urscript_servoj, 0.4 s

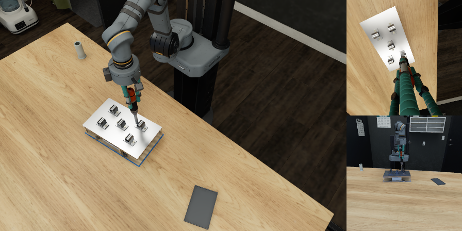R joints -19 1 6 98 -25 89 51, 496 147 245, 0 2 -100, -87 -50 -1, 33. Torso joints 666. Base. Camera 866 693 1080, -42 -38 -83, -67 74 0
servoj([-0.3265, 0.0190, 0.1114, 1.7139, -0.4396, 1.5593, 0.8938])
rq_move(190)
set_torso([0.666])
set_base([0.000, 0.000, 0.0000])

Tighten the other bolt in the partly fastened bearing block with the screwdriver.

servoj([-0.3269, 0.0195, 0.1143, 1.7173, -0.4372, 1.5536, 0.8957])
rq_move(255)
